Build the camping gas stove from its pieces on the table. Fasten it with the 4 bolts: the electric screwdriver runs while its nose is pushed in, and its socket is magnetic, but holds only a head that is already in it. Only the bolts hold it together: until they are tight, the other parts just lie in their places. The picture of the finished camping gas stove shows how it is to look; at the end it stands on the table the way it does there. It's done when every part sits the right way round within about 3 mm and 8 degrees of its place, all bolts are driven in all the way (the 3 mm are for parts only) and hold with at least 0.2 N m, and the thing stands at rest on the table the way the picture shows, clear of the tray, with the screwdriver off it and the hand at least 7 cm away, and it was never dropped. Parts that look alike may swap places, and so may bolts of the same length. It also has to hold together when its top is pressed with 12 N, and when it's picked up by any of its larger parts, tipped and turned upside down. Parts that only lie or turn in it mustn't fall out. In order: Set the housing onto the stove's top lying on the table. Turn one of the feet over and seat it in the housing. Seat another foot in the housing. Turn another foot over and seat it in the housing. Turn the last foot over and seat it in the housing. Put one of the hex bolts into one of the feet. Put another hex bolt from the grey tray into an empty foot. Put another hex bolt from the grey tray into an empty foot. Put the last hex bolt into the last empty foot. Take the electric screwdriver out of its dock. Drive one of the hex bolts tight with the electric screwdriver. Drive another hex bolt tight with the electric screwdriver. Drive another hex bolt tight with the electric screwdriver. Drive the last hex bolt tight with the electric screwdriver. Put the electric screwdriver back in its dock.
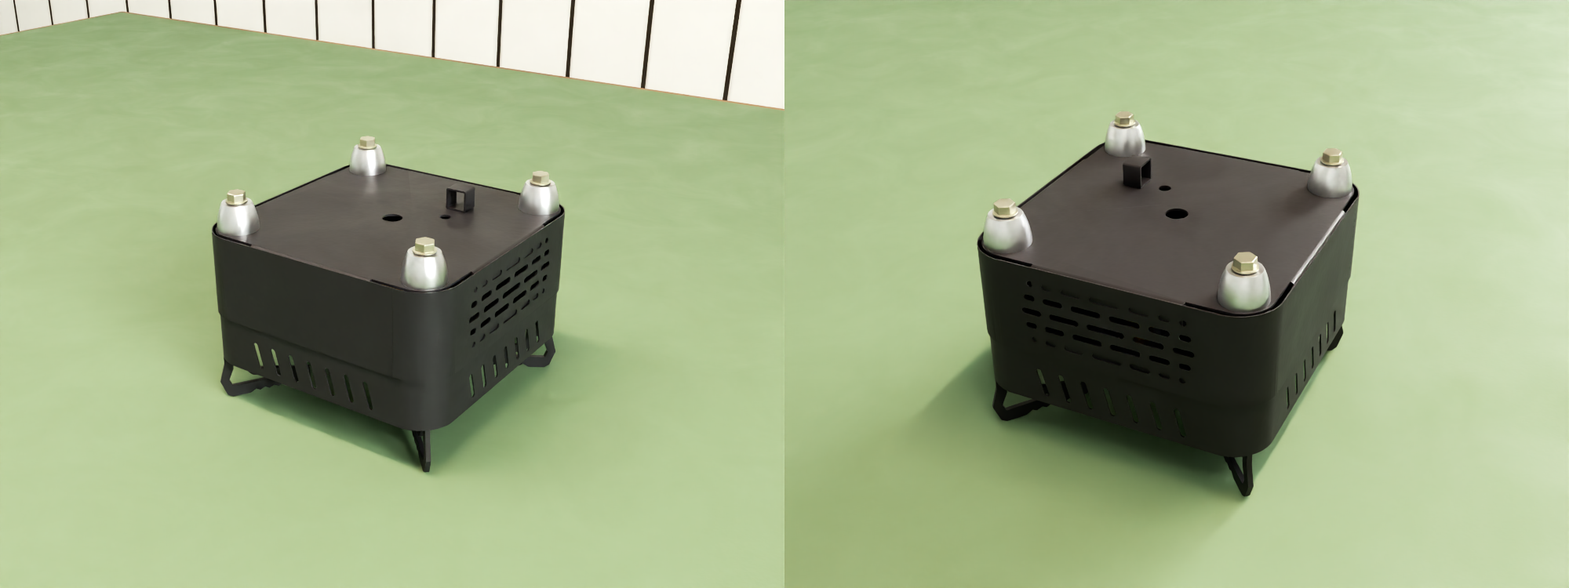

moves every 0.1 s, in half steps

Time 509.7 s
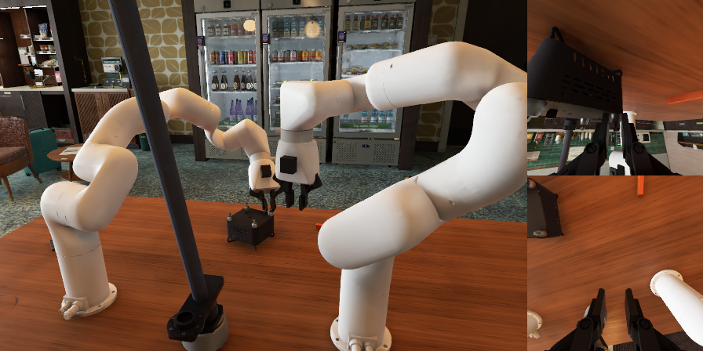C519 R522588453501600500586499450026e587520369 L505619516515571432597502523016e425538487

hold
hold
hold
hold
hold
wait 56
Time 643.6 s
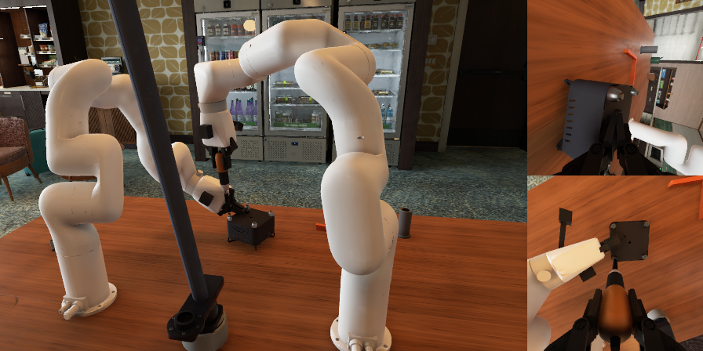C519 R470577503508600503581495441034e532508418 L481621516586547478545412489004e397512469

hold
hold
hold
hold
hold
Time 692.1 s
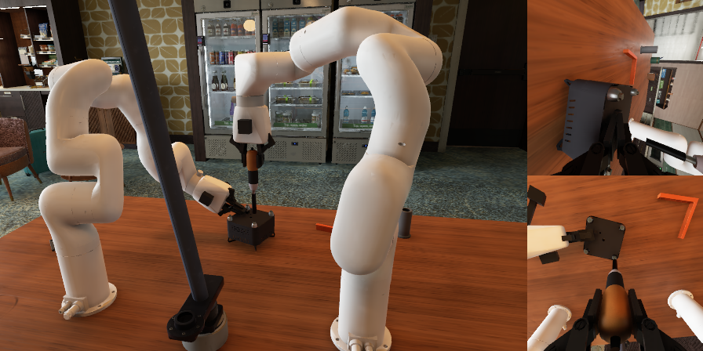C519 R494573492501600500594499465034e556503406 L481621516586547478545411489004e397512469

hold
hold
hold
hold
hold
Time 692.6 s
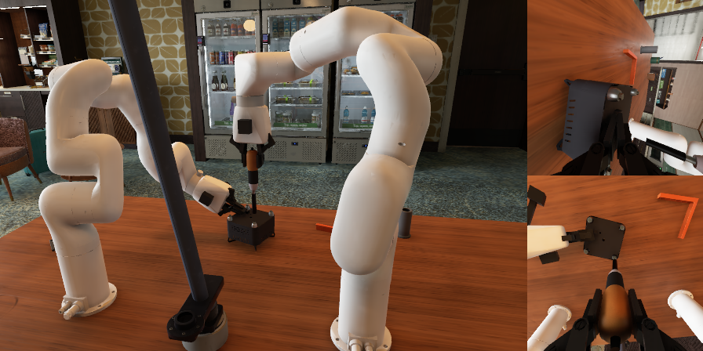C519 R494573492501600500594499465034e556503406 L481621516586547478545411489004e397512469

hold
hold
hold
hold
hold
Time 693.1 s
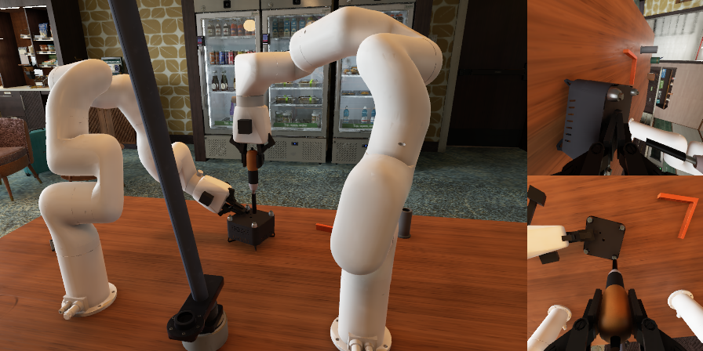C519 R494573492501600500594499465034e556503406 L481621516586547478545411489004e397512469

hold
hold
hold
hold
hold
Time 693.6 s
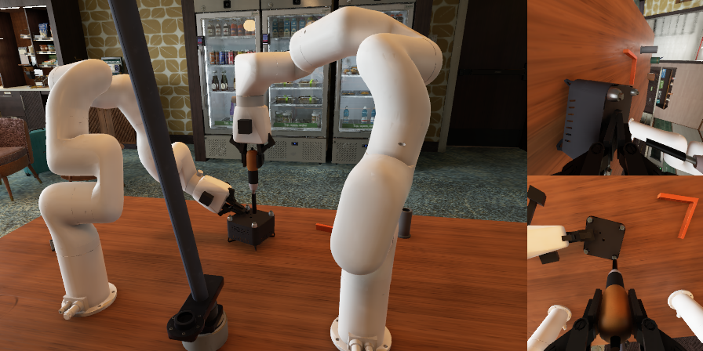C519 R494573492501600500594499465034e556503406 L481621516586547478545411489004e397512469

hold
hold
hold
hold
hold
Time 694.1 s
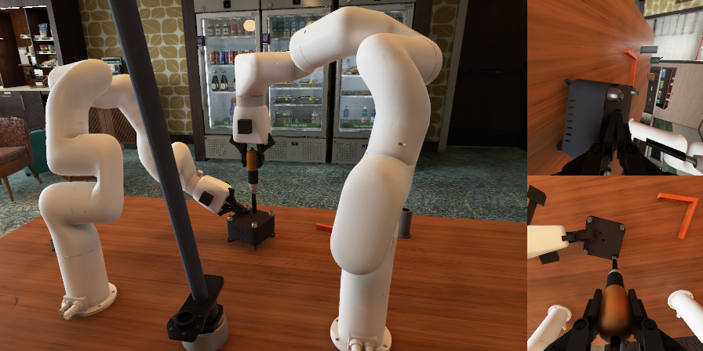C519 R494573492501600500594499465034e556503406 L481621516586547478545411489004e397512469

hold
hold
hold
hold
hold
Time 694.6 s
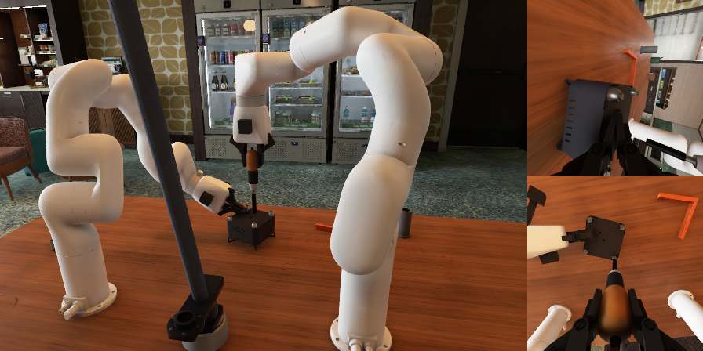C519 R494573492501600500594499465034e556503406 L481621516586547478545411489004e397512469

hold
R500500500
R500504500
R500508500499498502500
R500514500
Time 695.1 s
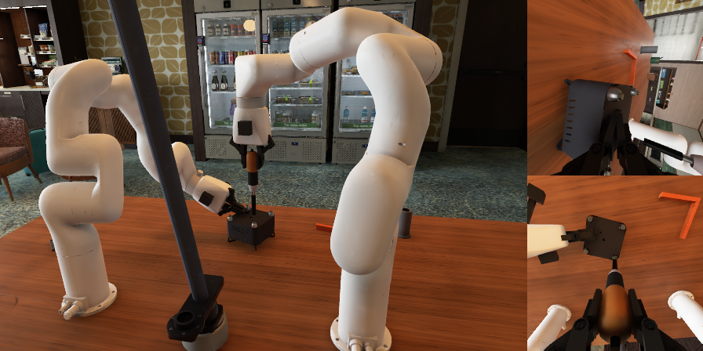C519 R494574492500600500594500466034e556503406 L481621516586547478545411489004e397512469

R502518501500496500500
R500520500
R500514500500498500500
R500512500500498500500
R500506500
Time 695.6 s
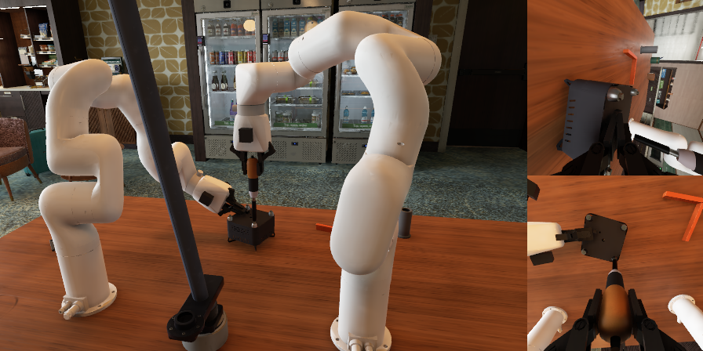C519 R494579492500600499595499468034e556503406 L481621516586547478545411489004e397512469

hold
hold
hold
hold
hold
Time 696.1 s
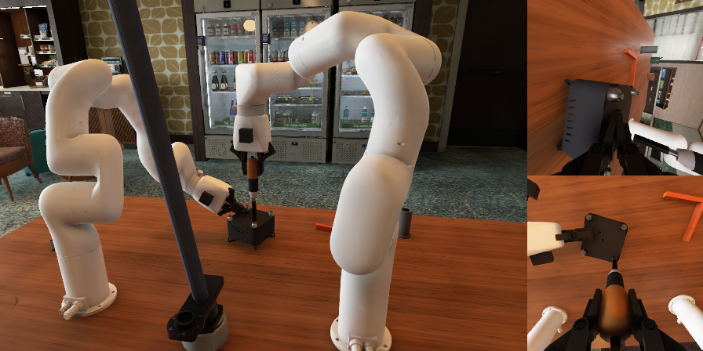C519 R494579492500600500595500468034e556503406 L481621516586547478545411489004e397512469

hold
hold
hold
hold
hold
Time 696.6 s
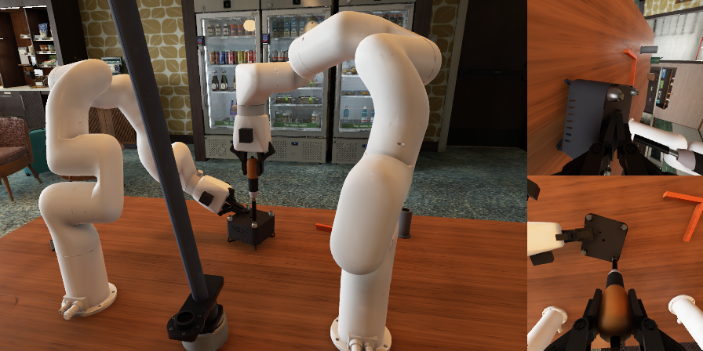C519 R494579492500600500595500468034e556503406 L481621516586547478545411489004e397512469

hold
hold
hold
hold
hold
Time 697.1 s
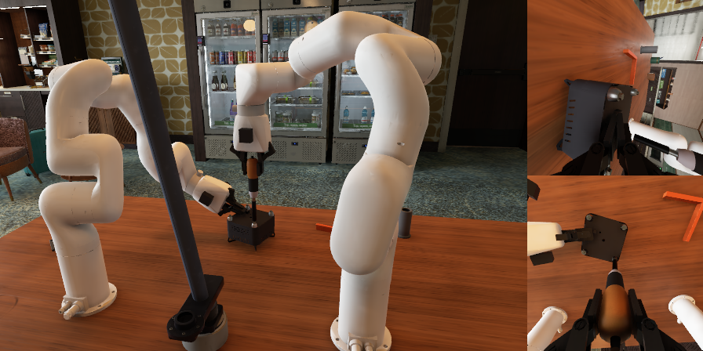C519 R494579492500600500595500468034e556503406 L481621516586547478545411489004e397512469

hold
hold
hold
hold
hold
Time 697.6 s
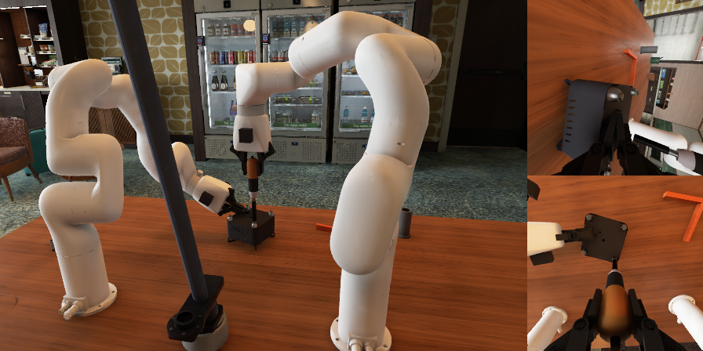C519 R494579492500600500595500468034e556503406 L481621516586547478545411489004e397512469

hold
hold
hold
hold
hold
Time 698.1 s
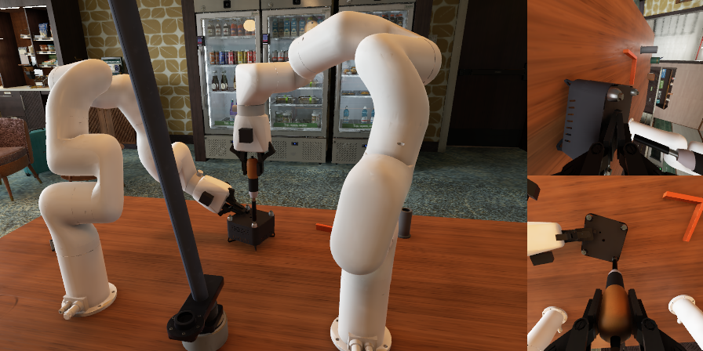C519 R494579492500600500595500468034e556503406 L481621516586547478545411489004e397512469

hold
hold
hold
hold
hold
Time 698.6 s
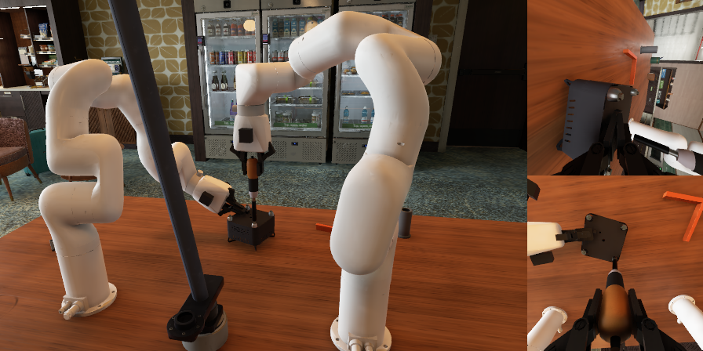C519 R494579492500600500595500468034e556503406 L481621516586547478545411489004e397512469

hold
hold
hold
hold
hold
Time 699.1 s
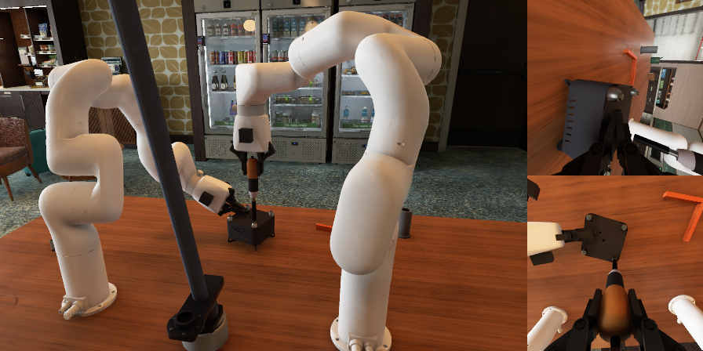C519 R494579492500600500595500468034e556503406 L481621516586547478545411489004e397512469

hold
hold
hold
hold
R500500500
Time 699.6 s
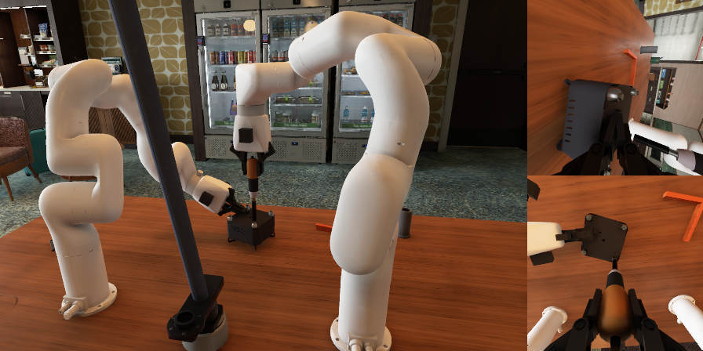C519 R494579492500600500595500468034e556503406 L481621516586547478545411489004e397512469

R500502500
R500504500
R500506500
R500506500
R500506500
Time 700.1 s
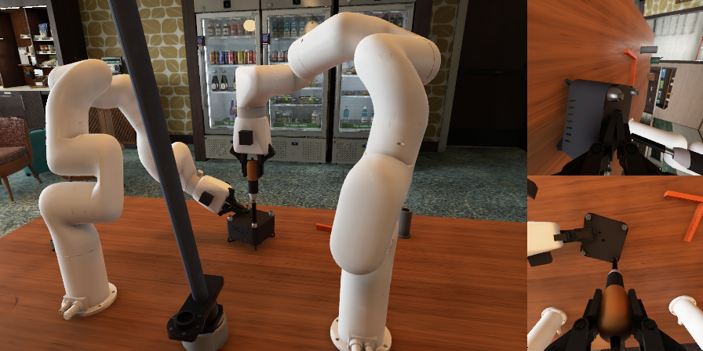C519 R494581492500600499595499468034e555503406 L481621516586547478545411489004e397512469

R500504500
hold
hold
hold
hold
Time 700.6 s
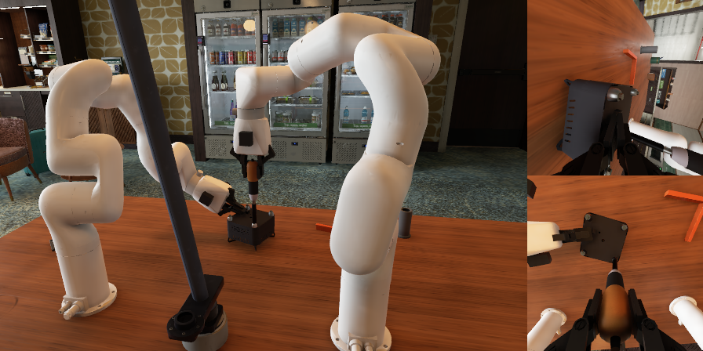C519 R494581492500600499595499468034e555503406 L481621516586547478545411489004e397512469

hold
hold
hold
hold
hold
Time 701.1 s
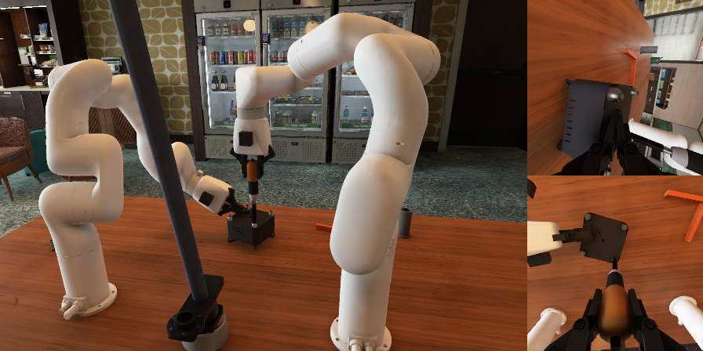C519 R494581492500600499595499468034e555503406 L481621516586547478545411489004e397512469

hold
hold
hold
hold
hold
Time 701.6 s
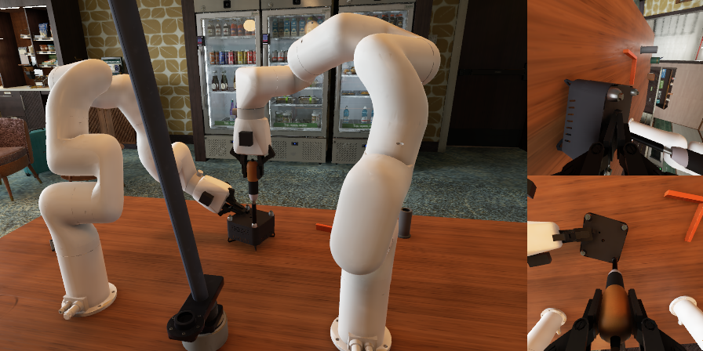C519 R494581492500600499595499468034e555503406 L481621516586547478545411489004e397512469

hold
R500502500
R501506498
R502512497
R502516497
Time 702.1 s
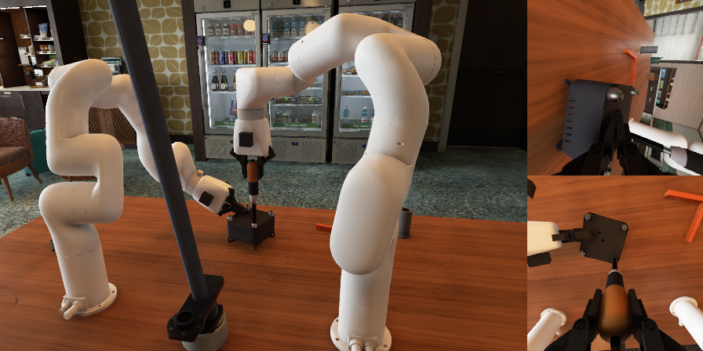C519 R494582492500600500595500468034e556503406 L481621516586547478545412489004e397512469

R502516497
R502518497
R502518497
hold
R502514497
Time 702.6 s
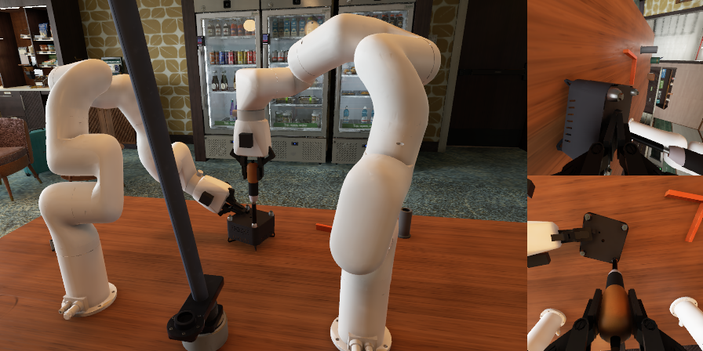C519 R494582492500600500595500468034e555503406 L481621516586547478545412489004e397512469

R502512497
R502508497
R501502498
R501502498
R501504498
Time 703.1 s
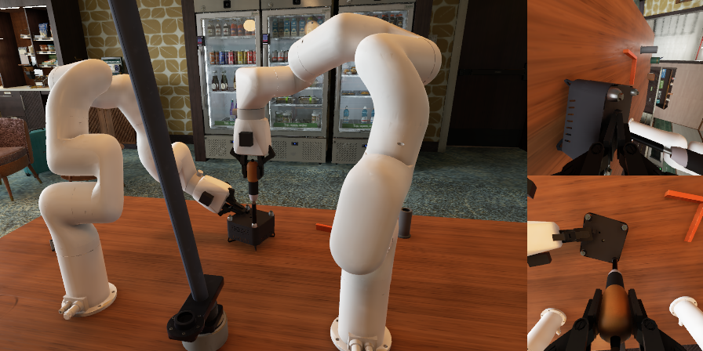C519 R494581492500600500595500468034e556503406 L481621516586547478545411489004e397512469

R501506498
R501510498
R502514497
R502518497
R502518497
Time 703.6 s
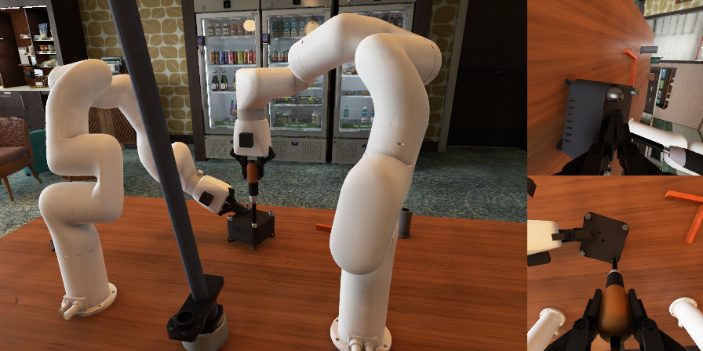C519 R494582491500600500595500469034e556503406 L481621516586547478545411489004e397512469

hold
hold
hold
R502510497
R501506498
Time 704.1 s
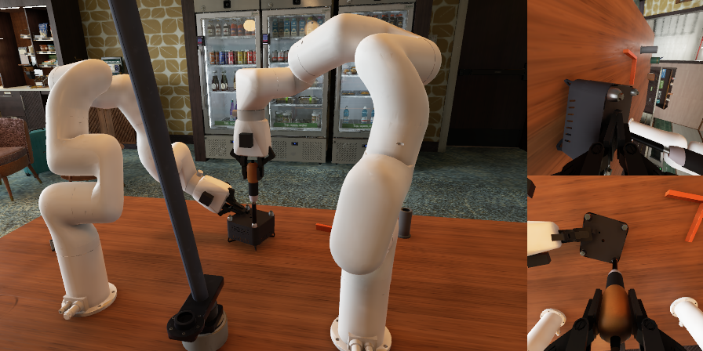C519 R494582491500600500595500468034e556503406 L481621516586547478545411489004e397512469

R501502498
R501502498
hold
R501508498
R501512498
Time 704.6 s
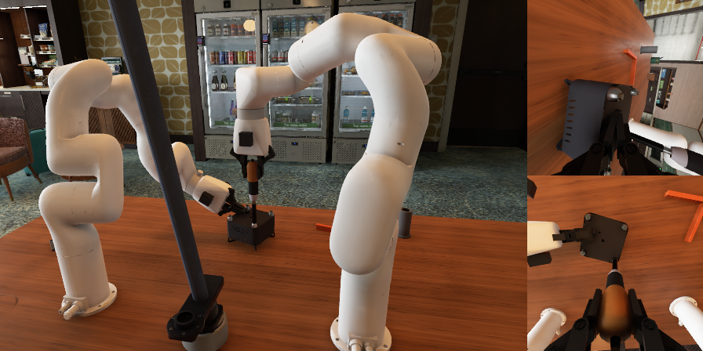C519 R494581492500600500595500468034e556503406 L481621516586547478545411489004e397512469

R501516498
R502516497
R502518497
hold
R502516497
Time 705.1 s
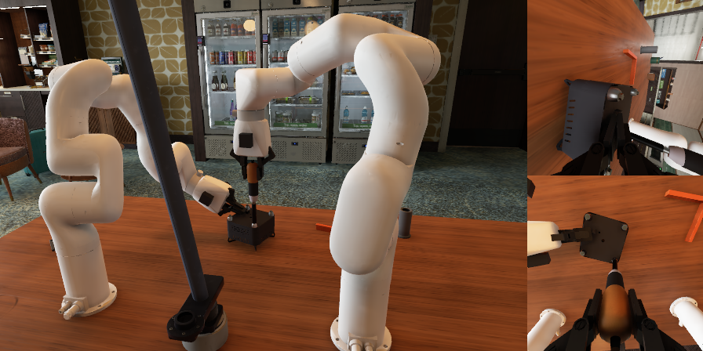C519 R494582492500600500595500468034e555503406 L481621516586547478545412489004e397512469

hold
hold
hold
hold
hold
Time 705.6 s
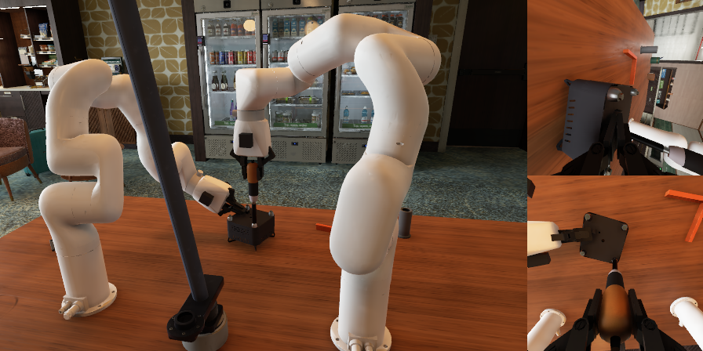C519 R494582492500600500595500468034e555503406 L481621516586547478545412489004e397512469

hold
hold
hold
hold
hold
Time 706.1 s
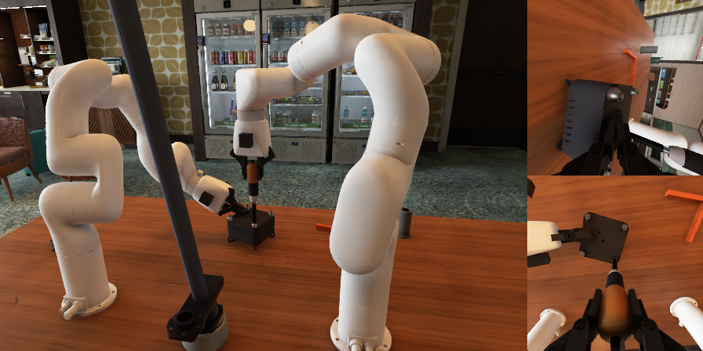C519 R494582492500600500595500468034e555503406 L481621516586547478545412489004e397512469

hold
hold
hold
hold
hold
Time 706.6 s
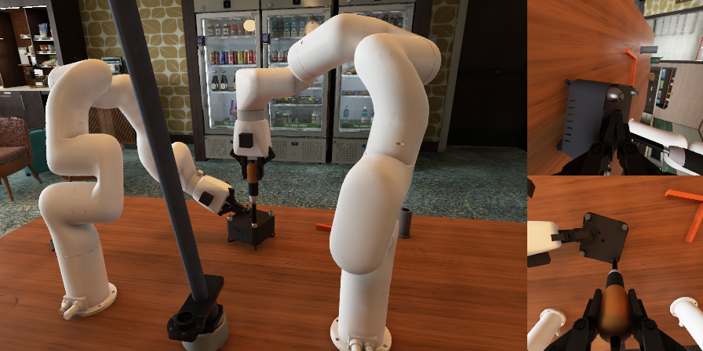C519 R494582492500600500595500468034e555503406 L481621516586547478545412489004e397512469

hold
hold
hold
hold
hold
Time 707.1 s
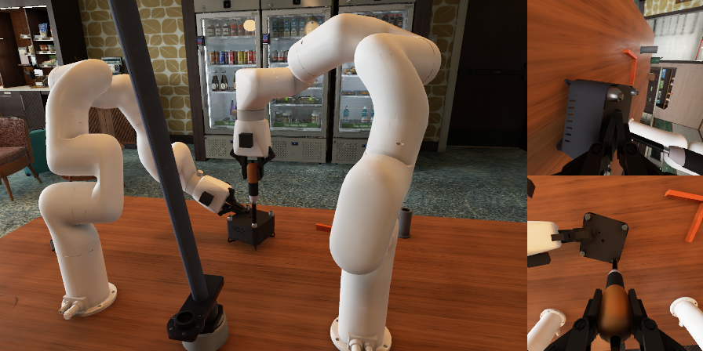C519 R494582492500600500595500468034e555503406 L481621516586547478545412489004e397512469

hold
hold
hold
hold
hold
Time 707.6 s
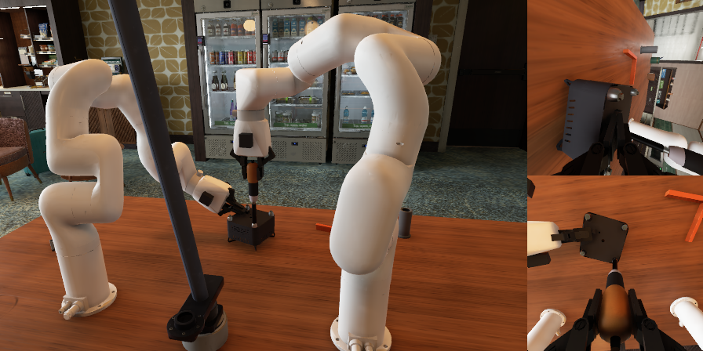C519 R494582492500600500595500468034e555503406 L481621516586547478545412489004e397512469

hold
hold
hold
hold
hold
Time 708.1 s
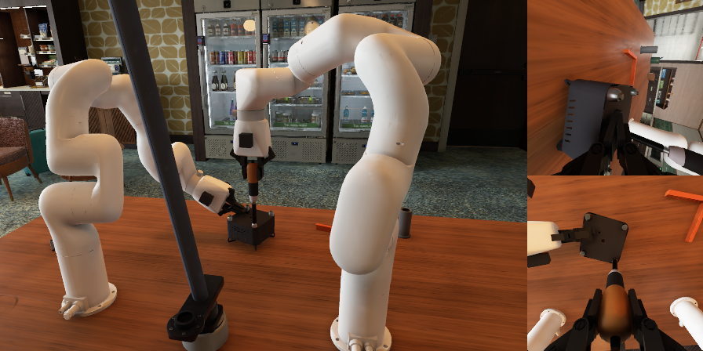C519 R494582492500600500595500468034e555503406 L481621516586547478545412489004e397512469

hold
hold
hold
hold
hold
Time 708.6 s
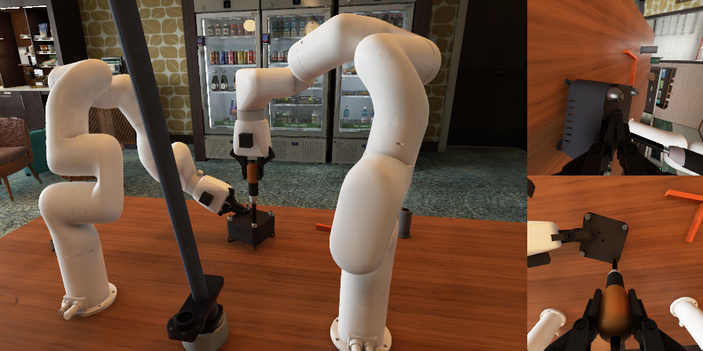C519 R494582492500600500595500468034e555503406 L481621516586547478545412489004e397512469

hold
hold
hold
hold
hold
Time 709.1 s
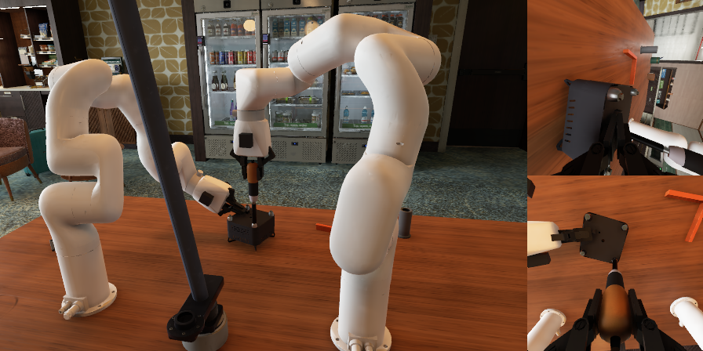C519 R494582492500600500595500468034e555503406 L481621516586547478545412489004e397512469

hold
hold
hold
hold
hold
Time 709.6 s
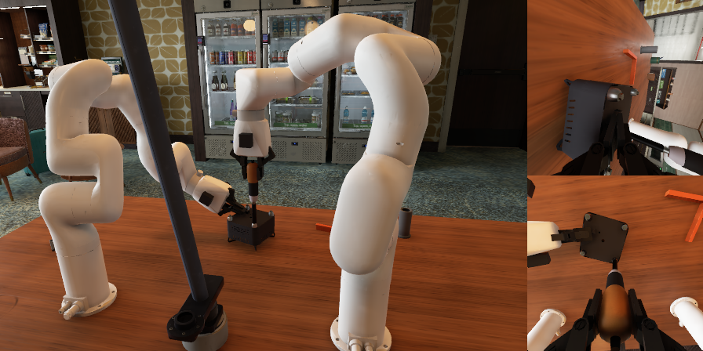C519 R494582492500600500595500468034e555503406 L481621516586547478545412489004e397512469

hold
hold
hold
hold
R502506497
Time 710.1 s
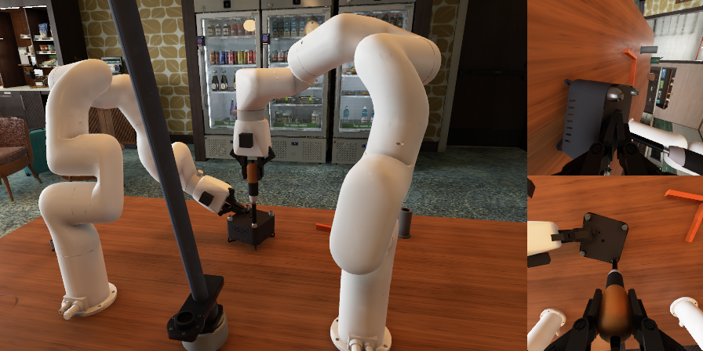C519 R494582492500600500595500468034e555503406 L481621516586547478545412489004e397512469

R502498497
R502494497
R502496497
R501490498
R501484498
